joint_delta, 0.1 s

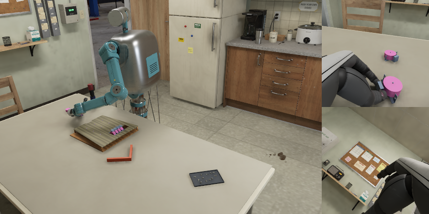R joints -2 44 -8 119 -51 -25 89, 537 -330 256, 88 0 -48, 48 0 88, 72, tips 15 -13 123, 15 105 124, 6 44 74. L joints -36 26 31 99 101 -49 -25, 270 399 18, 19 -68 -71, -96 -27 0, 5, tips 16 -33 124, 16 -60 125, 6 -45 63. Torso joints 322. Base. Camera -1028 1735 899, 39 -82 -43, -91 -42 -3

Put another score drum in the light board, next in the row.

R500500500500500500500501t500500500i500500501m500500500 L475513519542498498537495t501487496i502513496m500500500
